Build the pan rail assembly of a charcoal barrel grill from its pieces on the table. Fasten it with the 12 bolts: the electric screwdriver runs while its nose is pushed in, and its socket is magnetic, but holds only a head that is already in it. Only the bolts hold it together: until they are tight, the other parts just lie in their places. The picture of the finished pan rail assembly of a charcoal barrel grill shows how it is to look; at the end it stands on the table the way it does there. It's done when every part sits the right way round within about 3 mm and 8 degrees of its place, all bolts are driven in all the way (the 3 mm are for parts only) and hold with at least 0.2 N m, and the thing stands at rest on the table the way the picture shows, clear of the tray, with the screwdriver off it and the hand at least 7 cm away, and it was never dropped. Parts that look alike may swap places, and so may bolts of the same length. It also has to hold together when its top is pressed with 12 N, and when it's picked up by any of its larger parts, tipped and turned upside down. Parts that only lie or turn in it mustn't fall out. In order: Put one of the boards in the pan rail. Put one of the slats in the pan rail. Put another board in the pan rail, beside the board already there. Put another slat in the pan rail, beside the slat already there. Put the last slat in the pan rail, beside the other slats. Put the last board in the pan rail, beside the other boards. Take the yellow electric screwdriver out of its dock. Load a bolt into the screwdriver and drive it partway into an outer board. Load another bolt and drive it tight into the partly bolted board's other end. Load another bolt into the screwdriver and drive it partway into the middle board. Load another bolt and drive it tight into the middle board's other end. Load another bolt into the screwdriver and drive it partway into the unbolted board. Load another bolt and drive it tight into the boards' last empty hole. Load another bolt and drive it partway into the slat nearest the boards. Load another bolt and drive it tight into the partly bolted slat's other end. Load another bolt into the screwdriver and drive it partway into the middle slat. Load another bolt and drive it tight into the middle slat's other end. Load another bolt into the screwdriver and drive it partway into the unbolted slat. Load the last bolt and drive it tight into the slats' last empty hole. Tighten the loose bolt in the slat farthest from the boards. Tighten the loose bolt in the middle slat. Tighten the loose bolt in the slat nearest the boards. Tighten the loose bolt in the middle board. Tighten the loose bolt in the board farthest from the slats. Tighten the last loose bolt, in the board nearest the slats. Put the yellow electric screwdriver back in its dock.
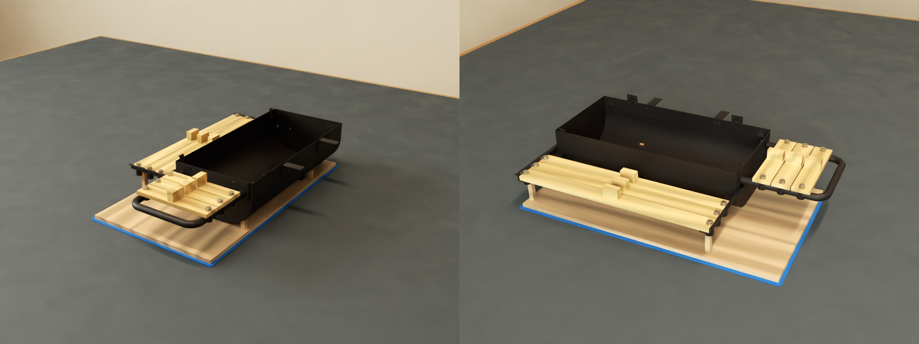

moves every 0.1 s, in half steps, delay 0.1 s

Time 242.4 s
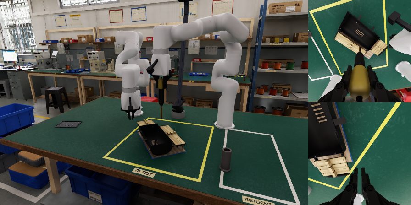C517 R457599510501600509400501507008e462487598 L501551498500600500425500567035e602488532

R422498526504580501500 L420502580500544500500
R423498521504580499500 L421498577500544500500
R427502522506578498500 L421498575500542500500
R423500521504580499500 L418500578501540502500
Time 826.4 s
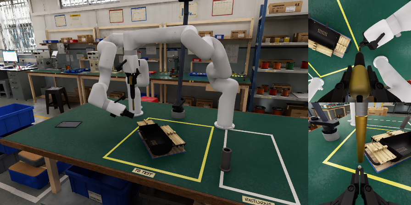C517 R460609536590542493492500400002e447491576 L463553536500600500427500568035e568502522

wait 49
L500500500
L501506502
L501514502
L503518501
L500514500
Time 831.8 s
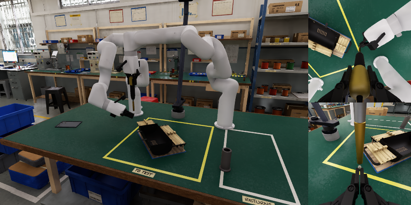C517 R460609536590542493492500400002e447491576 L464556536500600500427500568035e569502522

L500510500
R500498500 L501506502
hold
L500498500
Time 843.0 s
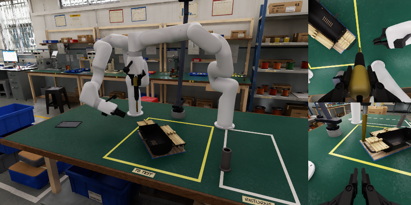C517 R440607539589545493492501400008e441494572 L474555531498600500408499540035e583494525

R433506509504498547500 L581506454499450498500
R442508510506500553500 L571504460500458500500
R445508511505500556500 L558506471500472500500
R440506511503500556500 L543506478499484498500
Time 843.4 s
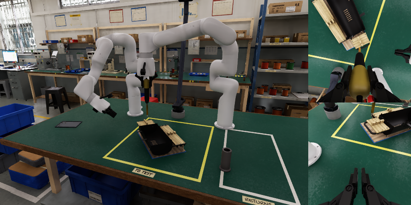C517 R425609541567574496492501400008e447489588 L491557521498600500400498507035e598489533

R442508510503498556500 L526508489
R442508510503498556500 L509508497500498500500
R442508510505500556500 L502506499
R439506509506502557500
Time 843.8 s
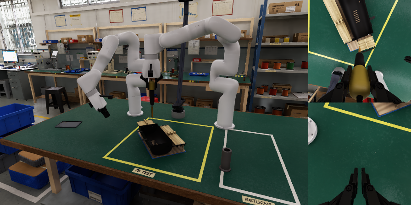C517 R414610543540592498493501400008e453488603 L494559520499600500400499503035e600488535

R443506508506506557500
R442506510505514556500
R444504509507522555500
R446502511509530550500
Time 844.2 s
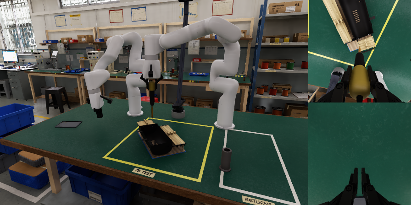C517 R402611545503600501485501401008e458488608 L494559520499600500400499503035e600488535

R436502512511542543500
R423504517511558530500
R409504518506570517500
R403506520503578508500
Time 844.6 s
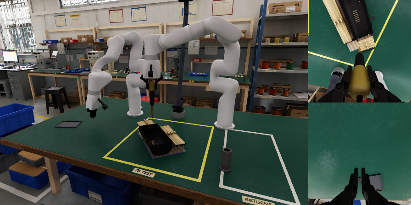C517 R388612548479597512453501412008e455487598 L494559520499600500400499504035e600488535

R395508523501584502500
R397510522502582499500
R395508523500584500500
R403506520500580500500
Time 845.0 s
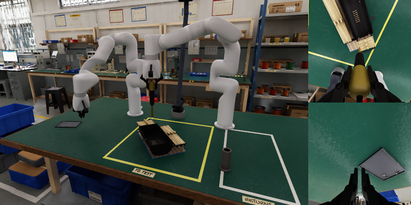C517 R364614553491597523409501459008e441491584 L494559520499600500400499504035e600488535

R402504522501576502500
R411504519500562500500
R423508515500544500500
R437512514500524500500
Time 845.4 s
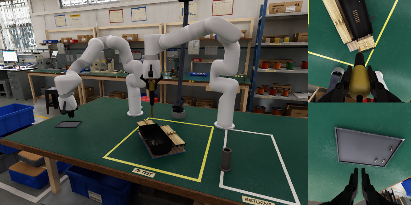C517 R348614557501597525400501501008e428498574 L494559520499600500400499504035e600488535

R463516505500508500500
R482514502
R496508499
R499504498
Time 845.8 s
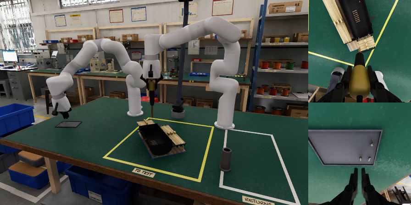C517 R341617558503597525400501508008e423501572 L494559520499600500400499504035e600488535

hold
hold
hold
R500500500
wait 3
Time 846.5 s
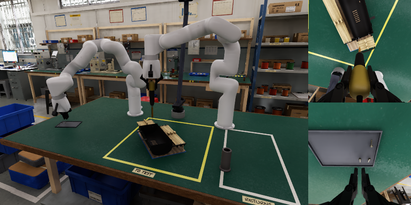C517 R341618558503597525400501507008e423501572 L494559520499600500400499504035e600488535

hold
hold
hold
hold
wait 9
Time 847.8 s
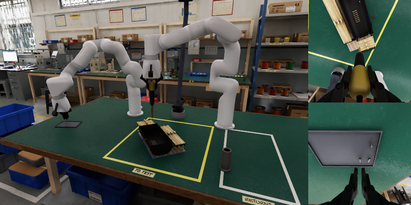C517 R341618558503597525400501507008e423501572 L494559520499600500400499504035e600488535

hold
hold
hold
hold
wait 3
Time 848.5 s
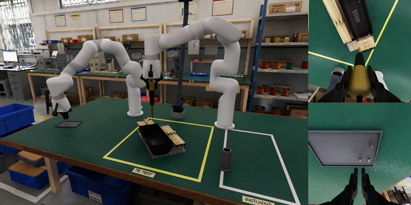C517 R341618558503597525400501507008e423501572 L494559520499600500400499504035e600488535

hold
hold
hold
hold
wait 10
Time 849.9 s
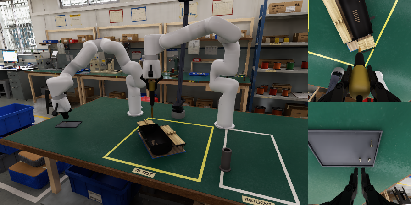C517 R341618558503597525400501507008e423501572 L494559520499600500400499504035e600488535

hold
hold
hold
hold
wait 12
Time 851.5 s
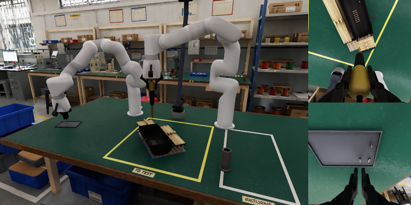C517 R341618558503597525400501507008e423501572 L494559520499600500400499504035e600488535

hold
hold
hold
hold
hold
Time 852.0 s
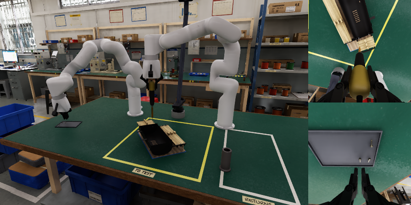C517 R341618558503597525400501507008e423501572 L494559520499600500400499504035e600488535

hold
hold
hold
hold
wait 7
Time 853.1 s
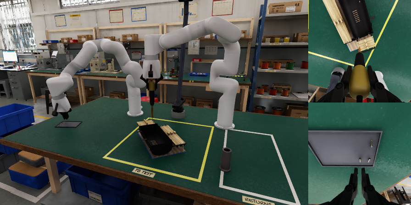C517 R341618558503597525400501507008e423501572 L494559520499600500400499504035e600488535

hold
hold
hold
hold
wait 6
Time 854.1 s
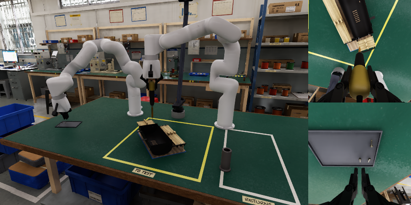C517 R341618558503597525400501507008e423501572 L494559520499600500400499504035e600488535

hold
hold
hold
hold
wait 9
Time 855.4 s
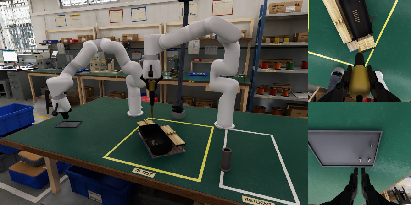C517 R341618558503597525400501507008e423501572 L494559520499600500400499504035e600488535

hold
hold
hold
hold
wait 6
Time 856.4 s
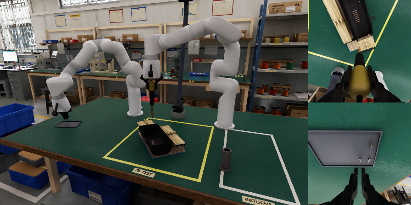C517 R341618558503597525400501507008e423501572 L494559520499600500400499504035e600488535

hold
hold
hold
hold
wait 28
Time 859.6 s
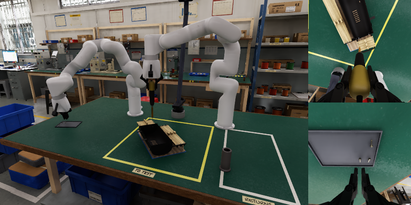C517 R341618558503597525400501507008e423501572 L494559520499600500400499504035e600488535

hold
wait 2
R500504500 L500500500
R500510500 L500506500
R500518500501498502500 L500512500
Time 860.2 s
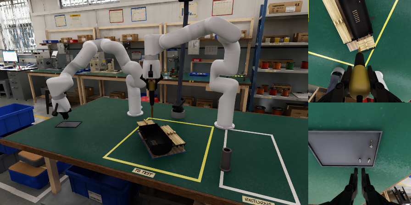C517 R341618558503597525400501507008e423501572 L494560520499600500400499504035e600488535

R499522498 L503516501
R499522498 L503514501
R500518500500498500500 L501510502
R498510501 L500504500
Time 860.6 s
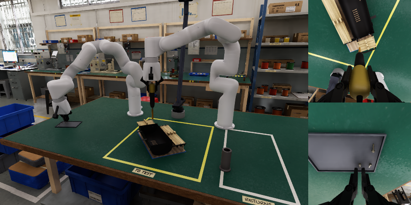C517 R340623558502597526400500506008e422503571 L494563520499600500400499504035e600488535

hold
hold
hold
hold
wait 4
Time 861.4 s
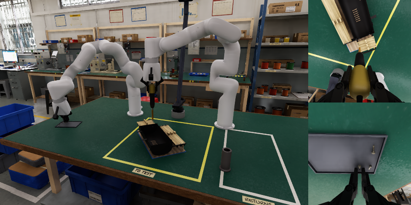C517 R340623558502597526400500506008e421503570 L494563520499600500400499504035e600488535

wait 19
L500500500
L500502500
L500506500
L499506498
L499506498
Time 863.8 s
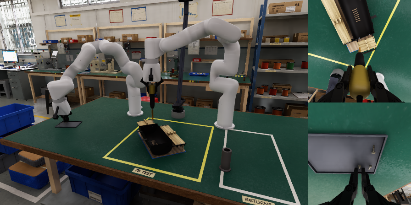C517 R340623558502597526400500506008e421503570 L494565520499600500400499504035e600488535

hold
hold
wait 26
R500502500
R500504500 L498500501
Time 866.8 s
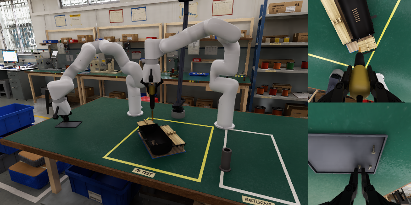C517 R340623558502597526400500506008e421503570 L494565520499600500400499504035e600488534

R500506500 L498502501
R500506500 L501502502
R500504500 L501502502
R500506500 L500502500
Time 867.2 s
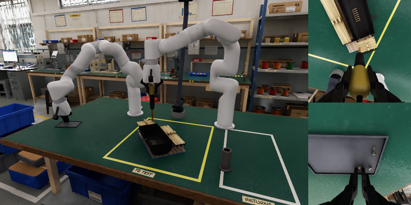C517 R340624558502597526400500506008e421503570 L494565520499600499400499504035e599488534

hold
R500504500500500500495
R502502499
hold
hold
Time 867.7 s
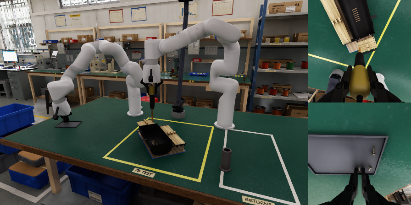C517 R340624558501597525400500506003e421503570 L494565520499600500400499504035e599488534

R500502500500500500494
hold
L500500500
hold
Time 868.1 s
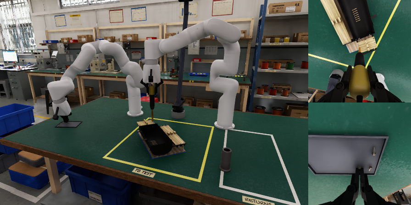C517 R340624558501597525400500506002e421503570 L494565520499600500400499504035e599488534

hold
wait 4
Re495500510
hold
hold
